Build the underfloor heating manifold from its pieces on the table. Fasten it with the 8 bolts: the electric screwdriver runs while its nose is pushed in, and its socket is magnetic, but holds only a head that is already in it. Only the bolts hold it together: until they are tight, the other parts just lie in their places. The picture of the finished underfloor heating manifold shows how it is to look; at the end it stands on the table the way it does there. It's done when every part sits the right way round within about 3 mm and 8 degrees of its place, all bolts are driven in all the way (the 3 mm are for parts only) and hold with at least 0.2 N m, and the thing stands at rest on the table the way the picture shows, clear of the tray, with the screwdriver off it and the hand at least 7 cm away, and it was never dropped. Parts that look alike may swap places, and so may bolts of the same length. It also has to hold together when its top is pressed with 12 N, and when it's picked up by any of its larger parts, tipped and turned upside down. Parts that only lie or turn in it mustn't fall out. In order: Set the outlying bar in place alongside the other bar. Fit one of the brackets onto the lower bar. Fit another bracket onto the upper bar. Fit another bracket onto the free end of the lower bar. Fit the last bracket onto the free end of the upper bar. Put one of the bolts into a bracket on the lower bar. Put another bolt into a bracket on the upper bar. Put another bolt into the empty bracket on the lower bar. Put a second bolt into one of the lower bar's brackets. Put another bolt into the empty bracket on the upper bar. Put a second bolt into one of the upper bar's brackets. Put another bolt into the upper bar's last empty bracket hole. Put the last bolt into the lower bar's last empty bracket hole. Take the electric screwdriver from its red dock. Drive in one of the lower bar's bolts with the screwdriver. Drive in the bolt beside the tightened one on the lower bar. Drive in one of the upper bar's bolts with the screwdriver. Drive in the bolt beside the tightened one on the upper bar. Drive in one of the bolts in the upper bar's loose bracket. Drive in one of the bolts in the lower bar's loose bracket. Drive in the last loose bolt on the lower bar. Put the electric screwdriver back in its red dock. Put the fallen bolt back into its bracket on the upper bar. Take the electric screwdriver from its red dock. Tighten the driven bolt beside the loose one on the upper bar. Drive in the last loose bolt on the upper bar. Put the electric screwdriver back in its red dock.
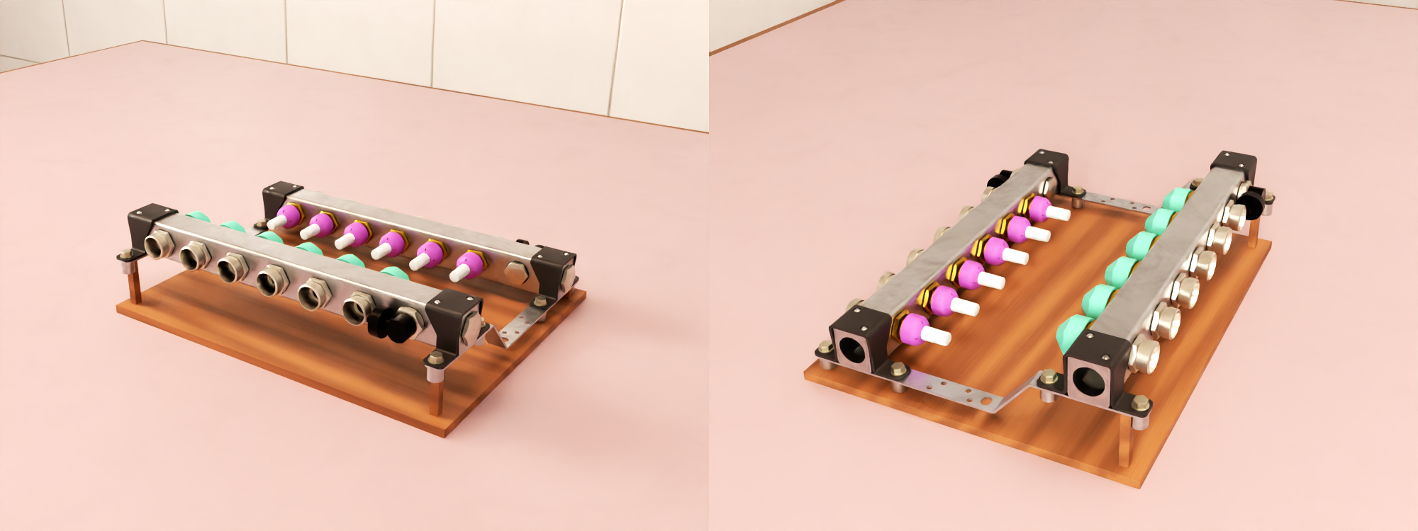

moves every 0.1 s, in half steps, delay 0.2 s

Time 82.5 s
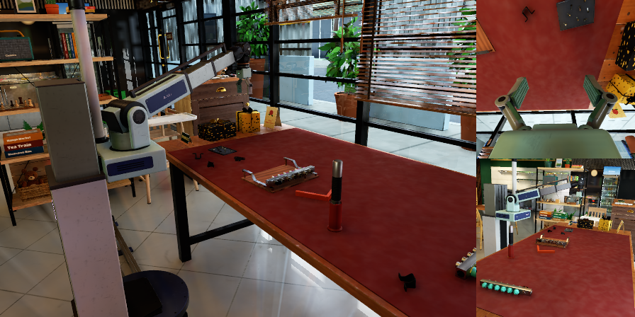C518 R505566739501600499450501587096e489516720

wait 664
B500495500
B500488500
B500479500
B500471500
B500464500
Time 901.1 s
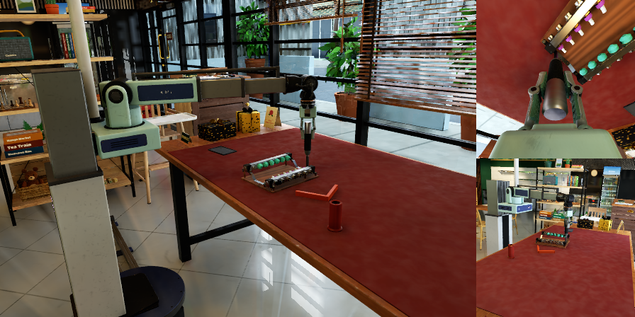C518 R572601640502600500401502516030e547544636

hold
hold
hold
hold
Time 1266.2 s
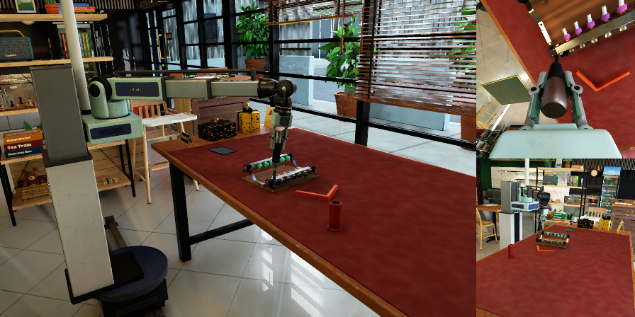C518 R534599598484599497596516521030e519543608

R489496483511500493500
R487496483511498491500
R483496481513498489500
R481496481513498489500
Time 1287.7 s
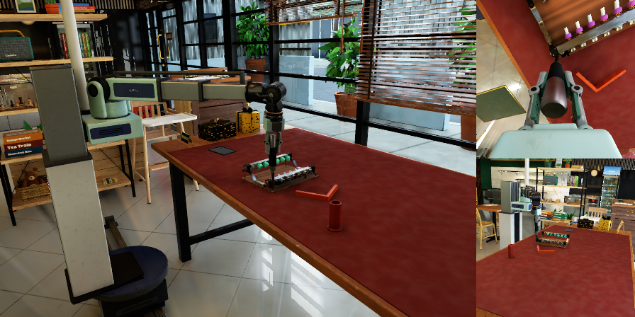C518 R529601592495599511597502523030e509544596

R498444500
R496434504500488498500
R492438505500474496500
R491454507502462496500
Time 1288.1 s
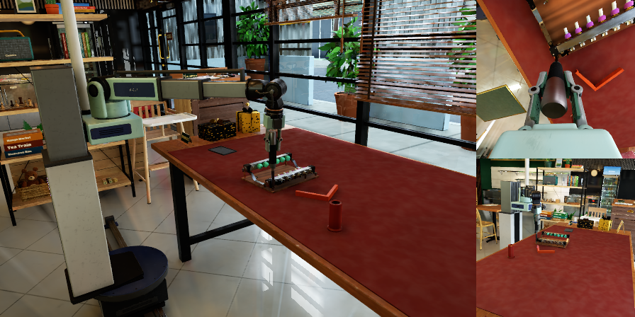C518 R529597592495599511597503523030e509541596

R489468509502456494500
R489476509502452494500
R487484509502450494500
R489486507502450494500
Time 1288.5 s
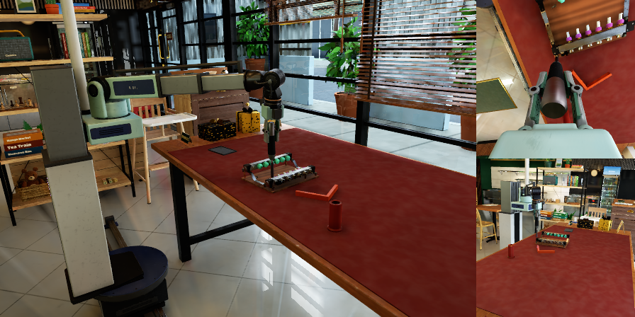C518 R527589593495599511592500539030e508534597

R489490507502450494500
R489490507502450494500
R489492507502450494500
R489492507502450494500
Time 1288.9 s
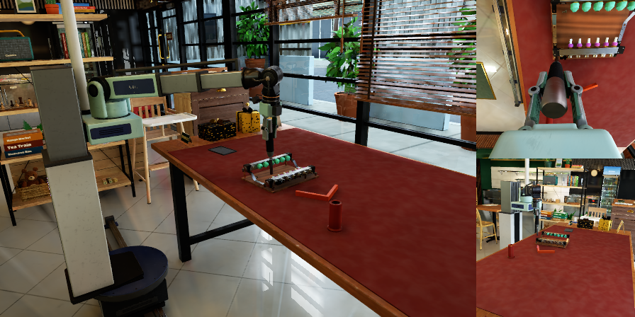C518 R526587594495599511578497563030e506532598

R489492507502450494500
R491492507502450494500
R491492507502450494500
R493492508502450494500
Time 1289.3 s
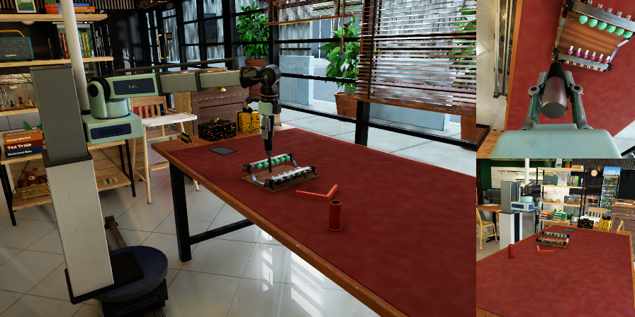C518 R524586596495599511555494583030e504531600

R493492508502450494500
R493494508502450494500
R493494508502450494500
R493494508502450494500
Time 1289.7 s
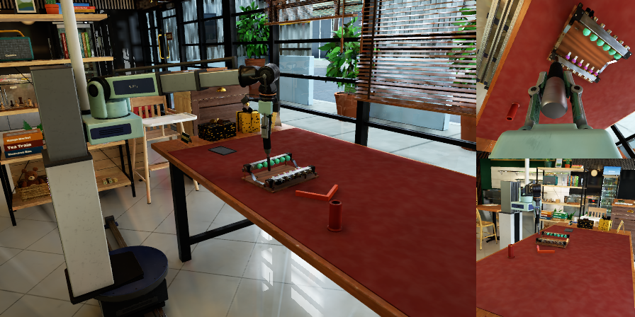C518 R523585597495599510533492594030e503530600

R493494508502450494500
R495494508502452494500
R495496508502452494500
R495496508502450494500
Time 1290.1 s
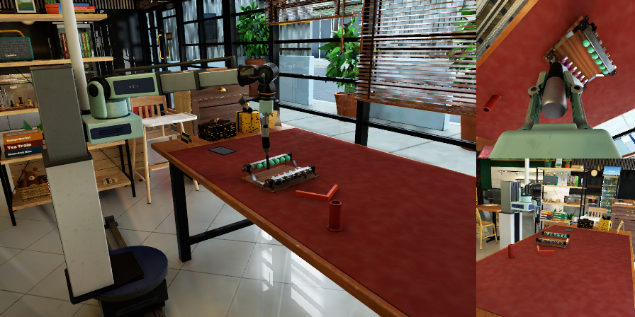C518 R522584598495599510503490599030e502529602

R495496510502450494500
R497496510502450494500
R497496510502450494500
R499496510502450494500
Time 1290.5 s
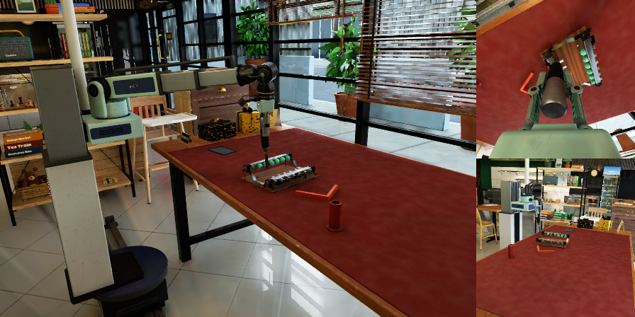C518 R521584599495599510479489597030e501529603

R499496510502450494500
R499498512502450494500
R499498512502450494500
R499498512502450494500
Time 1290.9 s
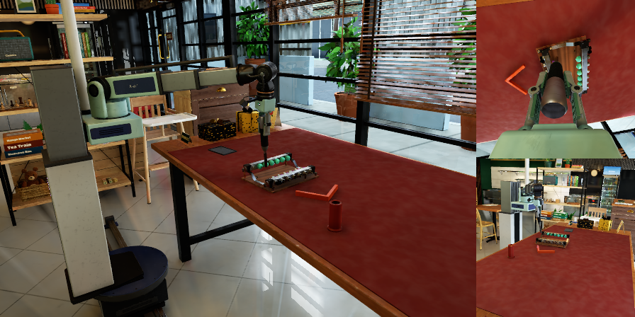C518 R521583601495599510450489586030e501529604

R499498512502450494500
R501498512502450494500
R501498512502450494500
R501498512502450494500
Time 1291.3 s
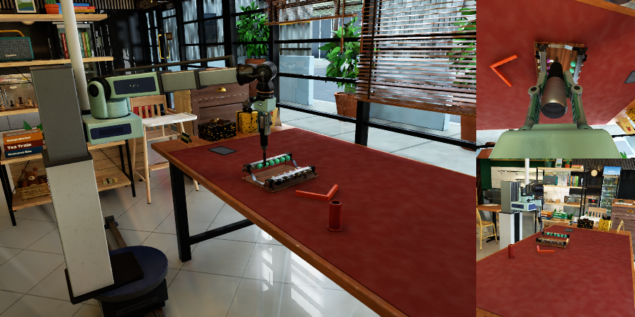C518 R521583603495599510431489571030e501529606

R501498512502450494500
R501498514502450494500
R501498514502450494500
R501498516502450494500
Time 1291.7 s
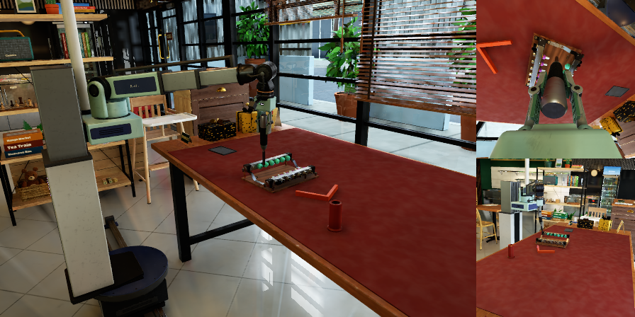C518 R521583605495599510412491546030e501529608

R501498516502450494500
R501498516502450494500
R501500518502450494500
R501500518502450494500
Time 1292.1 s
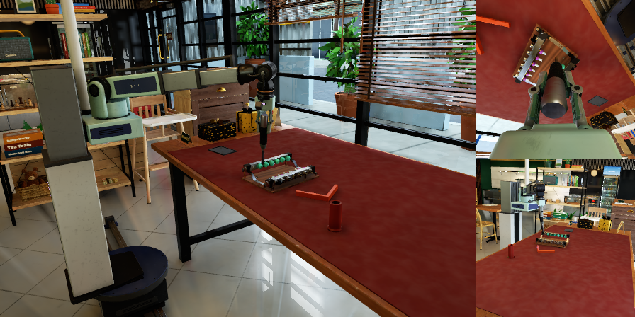C518 R522583607495599510403493524030e501529610

R503502518504452494500
R503502518504452494500
R503504518502450494500
R501504518502450494500
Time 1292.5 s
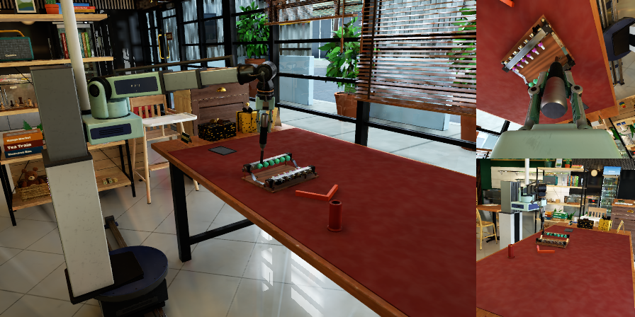C518 R522584610495599510400496496030e501529612

R501506520502450494500
R501508520502450494500
R500510522502450494500
R498516522502456494500
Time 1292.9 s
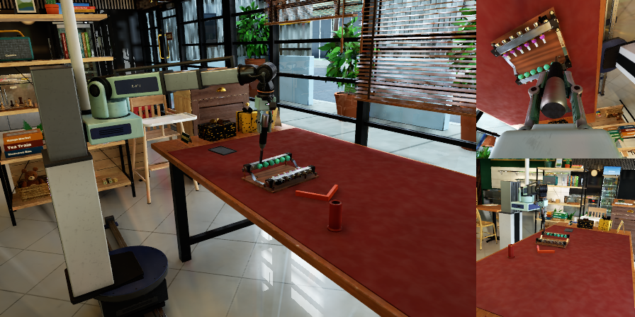C518 R522585613495599510405499470030e502530615

R497522520502464494500
R497520514502476496500
R497514508
hold
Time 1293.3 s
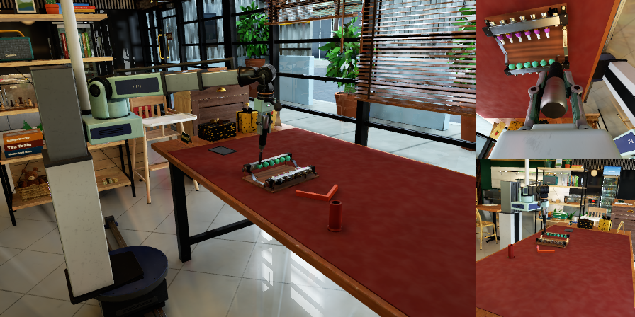C518 R522587616496599510415502447030e501532618

hold
hold
hold
hold
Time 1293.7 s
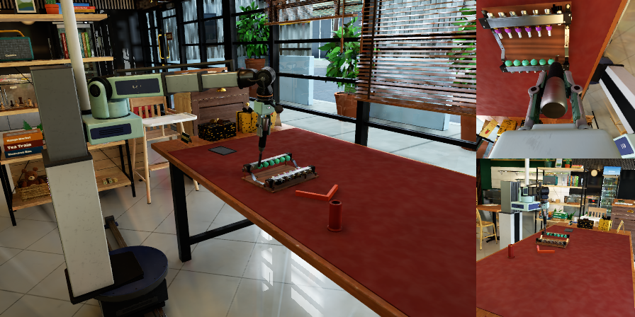C518 R522589617496599511418503442030e501534618

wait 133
R498500500
R496502498504498502500
R494506498506498504500
R496510496508498507500
R494512494508500507500
R494512494510500507500
R492516495
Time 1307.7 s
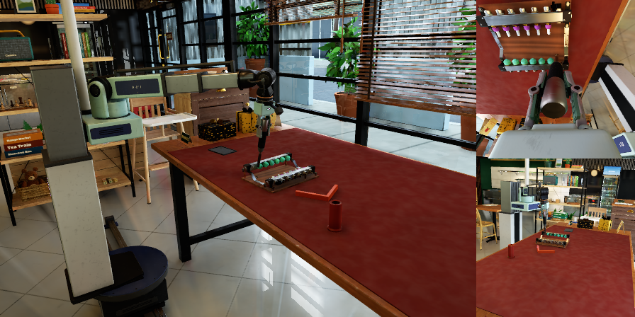C518 R521590617494599513419503442030e501535617

R492522501
R492528505
R491530507
R493532510
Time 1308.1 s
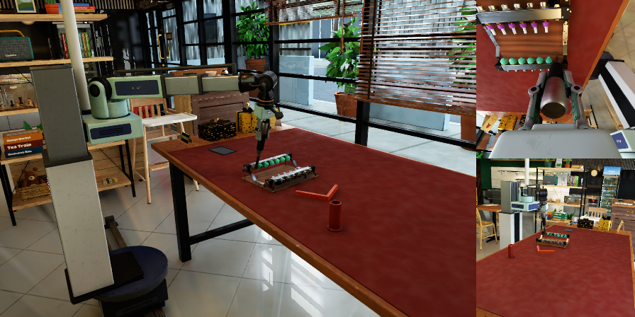C518 R520593616491598517419503442030e502538614

R493530510
R493530510
R493526508
R496524506
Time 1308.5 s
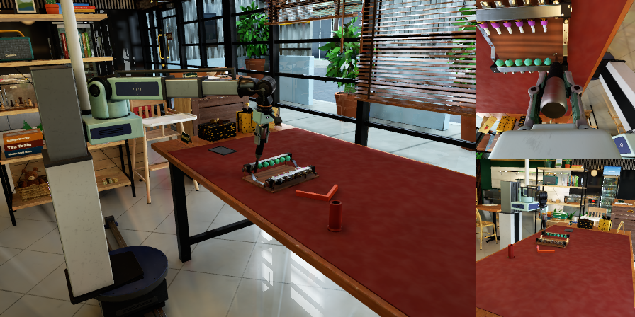C518 R519598617491598517419503442030e501542616

R496518504
R498514504
R498510504
R498508504
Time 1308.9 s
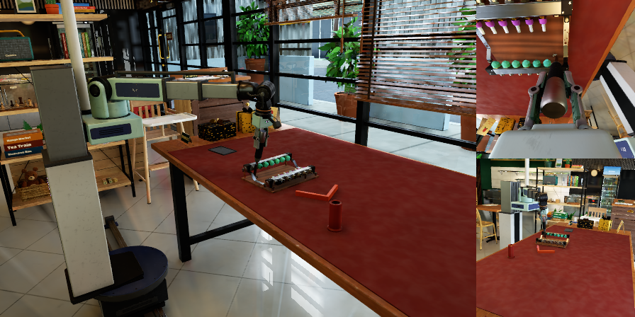C518 R518603619491598517419503442030e500546617

R498506502
R498504502
hold
hold
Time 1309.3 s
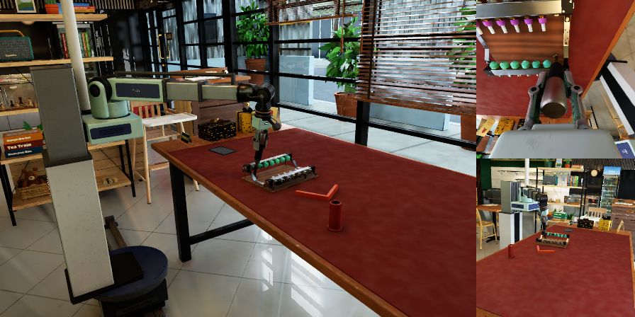C518 R518604619491598517419503442030e499548617

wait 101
R500498498
R500498496
R502498496
hold
R504498498
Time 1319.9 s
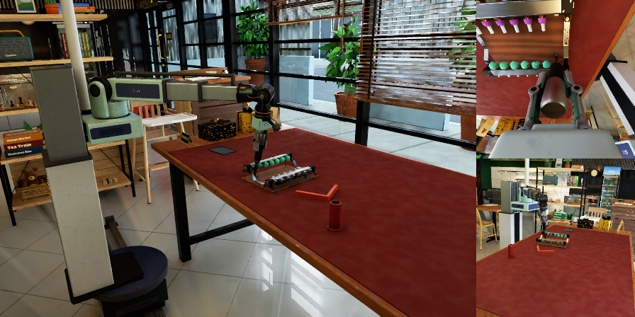C518 R518605619491598517419503442030e499548617

R504498498
R506498498
hold
R504498498
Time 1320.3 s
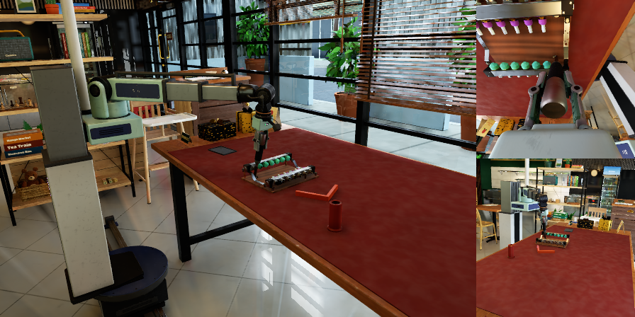C518 R518605619491598517419503442030e500548617

R504498498
R506498498
hold
R504498498
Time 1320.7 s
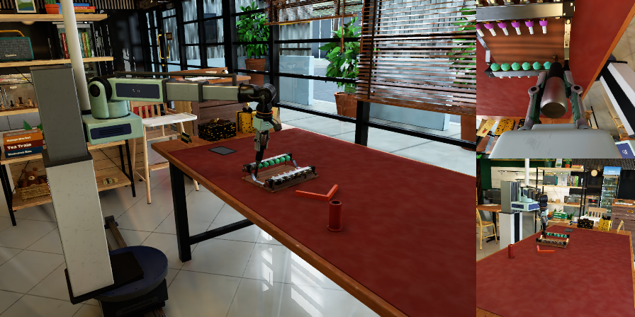C518 R519605618491598517419503442030e501548616

R502498496
R502498496
R502498494
hold
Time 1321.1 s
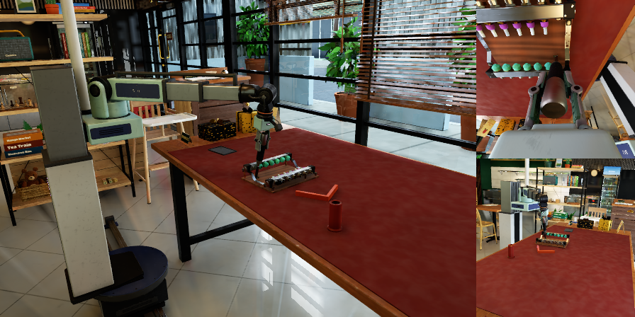C518 R520605618491598517419503442030e502548616

R502498496
R502498496
R502498494
hold
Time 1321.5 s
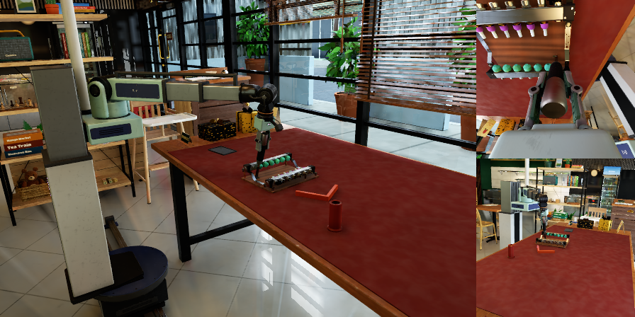C518 R520605617491598517419503442030e502548615

hold
hold
hold
hold
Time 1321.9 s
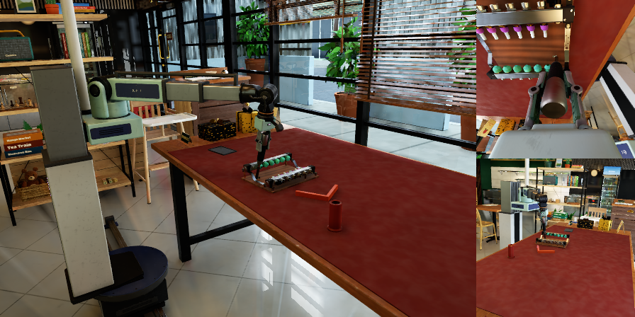C518 R521605617491598517419503442030e502548615

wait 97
R500498502
R500498506
R501498510
R503498512
R505498510
R507498509
R508498505
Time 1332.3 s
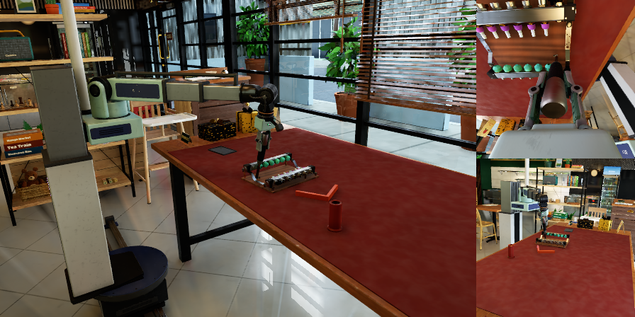C518 R521605618491598517419503442030e502548616

R508498501
R506498498
R508498497
hold
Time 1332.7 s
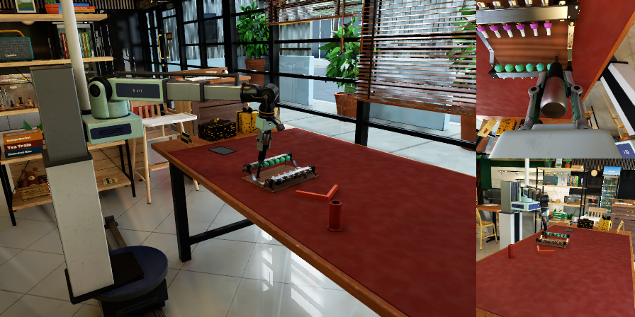C518 R522605619491598517419503442030e504548617

R508498497
hold
R506498496
R504498496
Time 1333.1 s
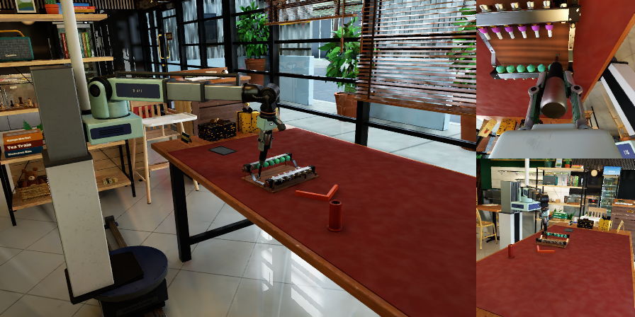C518 R523605618491598517419503442030e505548616

R504498494
R504498494
R506498494
R506498494
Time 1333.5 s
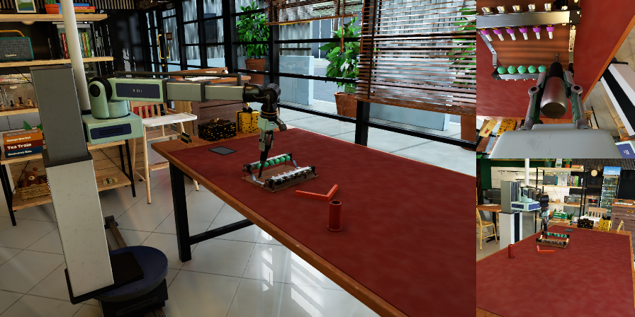C518 R524605618491598517419503442030e506548616

R504498494
R504498494
R502498494
R502498494
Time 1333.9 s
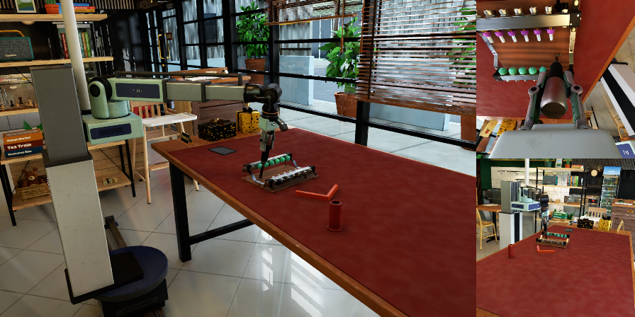C518 R525605617491598517419503442030e507548615

R502498494
hold
hold
hold
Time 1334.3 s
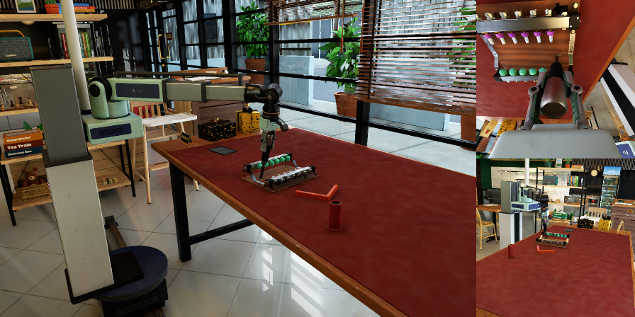C518 R525605616491598517419503442030e507548614

hold
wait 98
R500498496
R498498494
R499498492
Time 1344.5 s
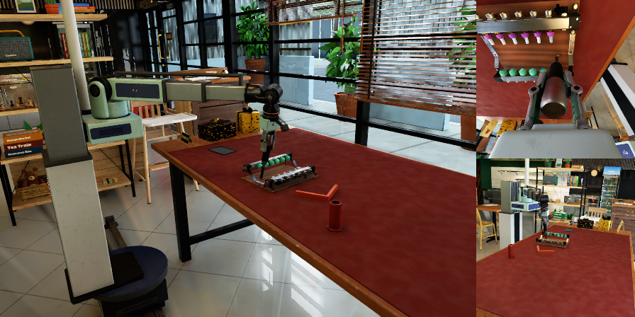C518 R526605616491598517419503442030e507548614

R500498494
R502498494
R504498494
R504498494
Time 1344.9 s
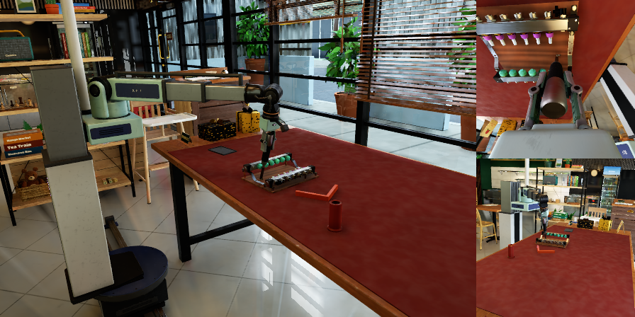C518 R525605615491598517419503442030e507548613

R504498494
R507498492
R507498492
R507498492
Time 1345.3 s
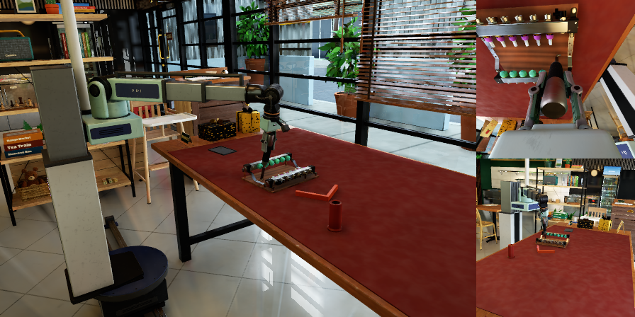C518 R526605614491598517419503442030e508548612

R505498492
hold
R502498494
R504498494
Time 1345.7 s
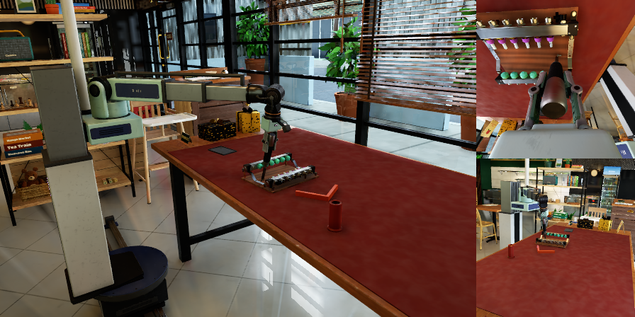C518 R527605613491598517419503442030e509548611

R505498492
R504498494
hold
hold
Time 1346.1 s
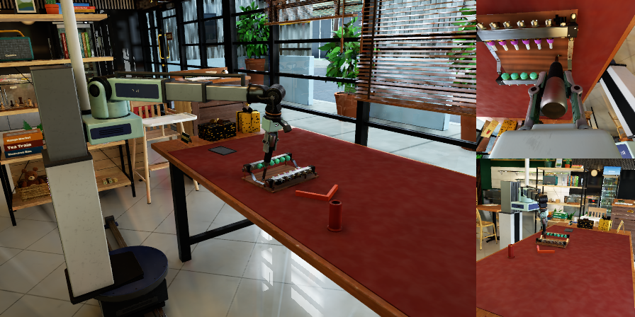C518 R528605612491598517419503442030e510548610

hold
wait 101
R500496502
R500494502
R502490502
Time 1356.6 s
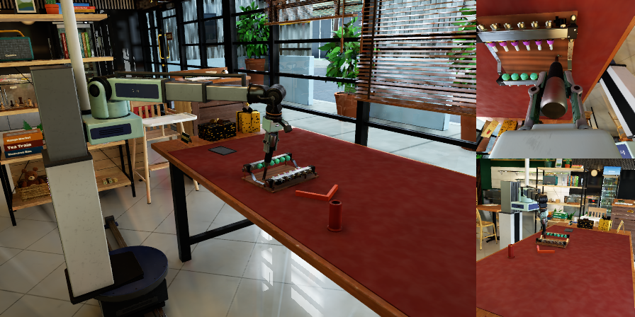C518 R528605612491598517419503442030e510548610

R502486500
R504480498
R504478496
hold
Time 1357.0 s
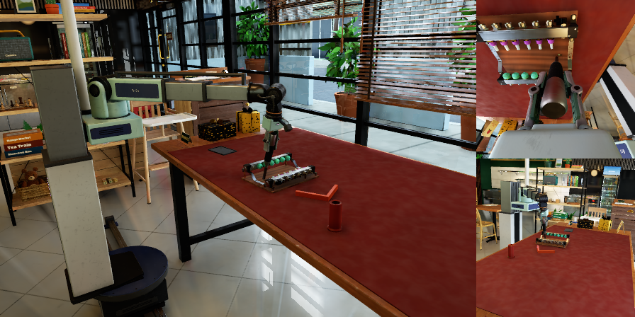C518 R528604612491598517419503442030e510547610

hold
hold
R500496500
hold
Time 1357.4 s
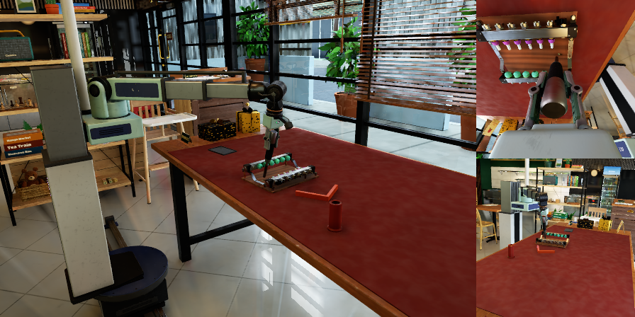C518 R529601611491598517419503442030e511545610

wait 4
R500490500
R500478500
R500460500
R500446500
R500440500
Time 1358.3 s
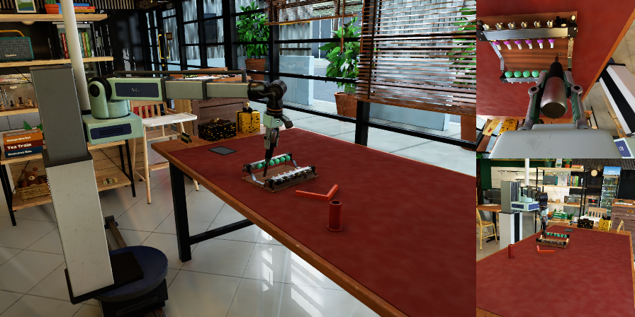C518 R529600611491598517419503442030e511544610

R500442500
R500456500
R500474500
hold
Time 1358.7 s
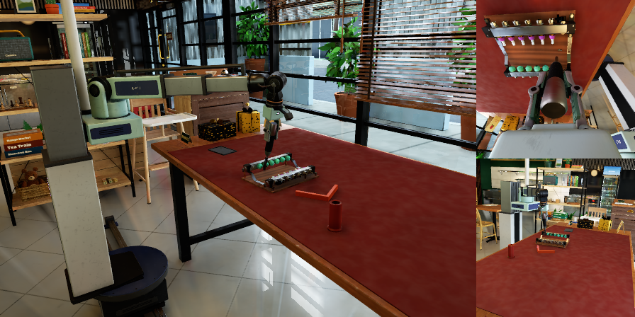C518 R529592611491598517419503442030e511537610

R500494500
hold
hold
hold
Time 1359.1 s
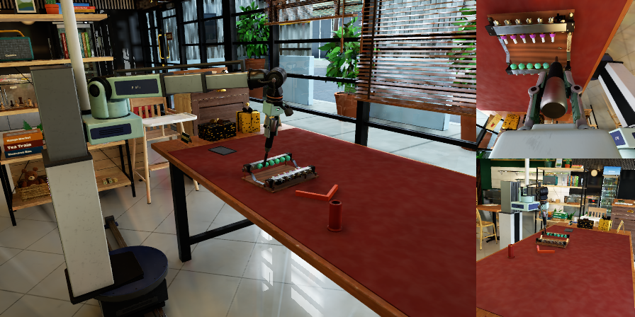C518 R529589611491598517419503442030e511534610

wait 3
B500496500
B500483500
B500467500
B500456500
B501454500
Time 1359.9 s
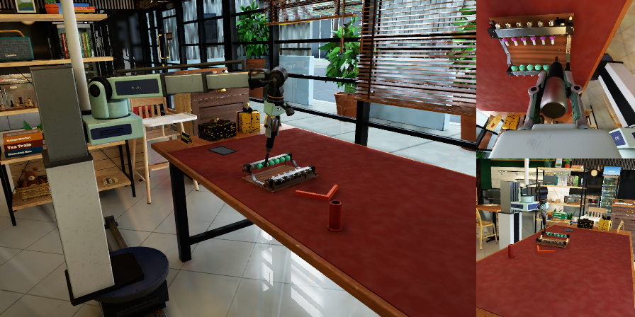C518 R532588606492598517419503442030e514534604

B501462500
B500478500
hold
hold
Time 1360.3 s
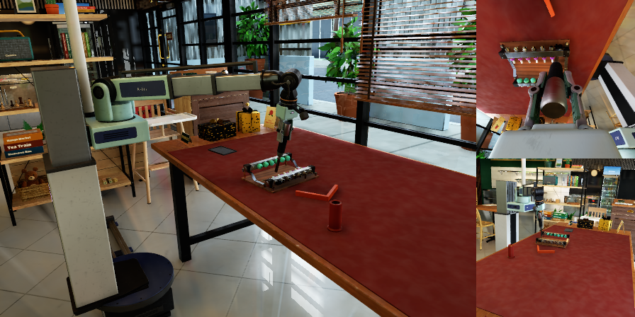C518 R541589591491598517419503442030e523534590

hold
hold
hold
hold
